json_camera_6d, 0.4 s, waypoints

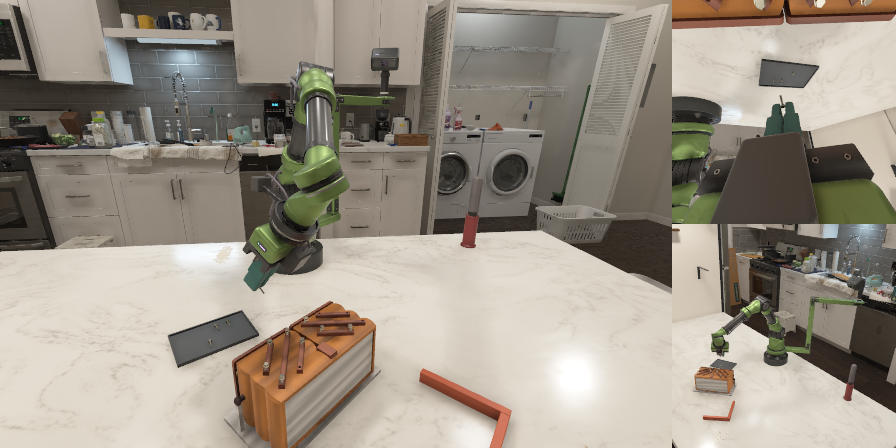R -131 90 536, -52 67 54, -51 26 -82, 6. Camera 417, 0 -94 -33
{"arm": {"position": [-0.131, 0.090, 0.536], "rotation": [0.689, 0.696, -0.205, -0.510, 0.265, -0.818], "gripper": 0.006}}

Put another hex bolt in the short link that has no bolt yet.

{"arm": {"position": [-0.067, 0.086, 0.499], "rotation": [0.507, 0.848, 0.155, -0.211, 0.296, -0.931], "gripper": 0.000}}
